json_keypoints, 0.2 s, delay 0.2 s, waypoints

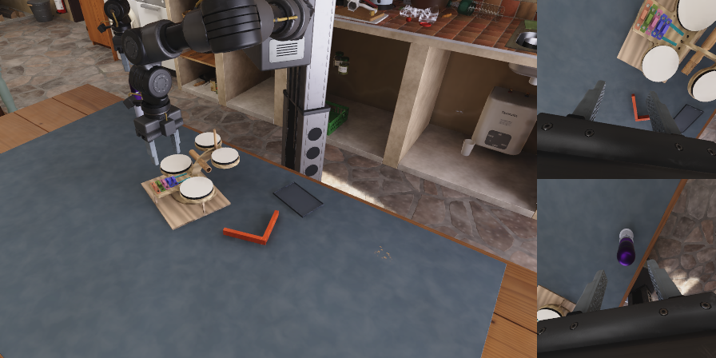R 521 -273 261, 1 0 -100, -36 -93 0, 60. L 469 389 258, 0 0 -100, -86 -51 0, 60. Camera 487 1251 823, -26 -74 -62, -94 33 0
{"right": {"points": [520.4, -273.2, 381.5, 535.4, -236.0, 261.6, 507.0, -310.5, 261.4]}, "left": {"points": [468.9, 389.0, 377.9, 434.7, 368.6, 257.8, 503.6, 409.3, 257.9]}}

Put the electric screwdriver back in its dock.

{"right": {"points": [521.3, -273.1, 399.5, 535.3, -235.8, 279.5, 507.1, -310.4, 279.5]}, "left": {"points": [469.3, 389.1, 378.1, 435.1, 368.6, 258.0, 504.0, 409.4, 258.2]}}
